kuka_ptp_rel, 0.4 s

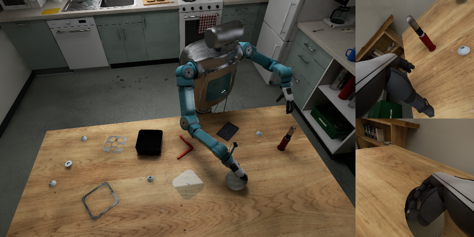R joints 45 19 -11 70 39 -59 21, 671 -237 810, 9 50 -86, 98 -18 0, 3, tips 18 34 106, 18 60 107, 6 44 69. L joints 30 55 -16 125 50 -81 24, 480 290 902, 0 0 -100, -97 26 0, 96, tips 15 12 123, 21 -106 124, 4 -106 125. Torso joints 253. Base. Camera 951 -816 1902, -57 34 -75, 53 85 -3

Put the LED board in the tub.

R: PTP_REL {A1 -1.39, A2 1.31, A3 7.25, A4 -2.80, A5 15.42, A6 0.83, A7 -7.03}
R: GRIP(0.0)
R: SET_index({index_x 0.9, index_y -0.6, index_z 0.2})
